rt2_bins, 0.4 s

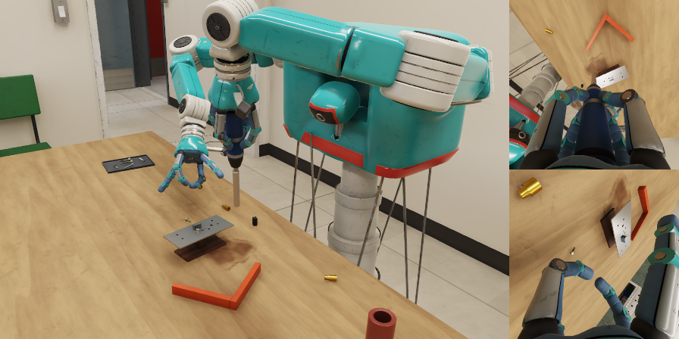R 431 -151 847, 40 57 -72, 79 19 58, 8, tips 0 -10 111, 96 0 109, 0 11 111, -94 0 110. L 459 115 1050, -13 -19 -97, 90 39 -20, 23, tips 0 17 121, 18 0 122, 0 -20 122, -19 0 122. Base. Camera 860 783 1315, -51 -77 -38, -83 55 1

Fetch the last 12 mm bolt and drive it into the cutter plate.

0 128 131 124 59 97 221 239 128 128 128 128 128 128 128 128 128 128 128 128 116 198 132 150 112 128 237 128 128 128 128 128 128 128 128 128 128 128 128 128 128 128
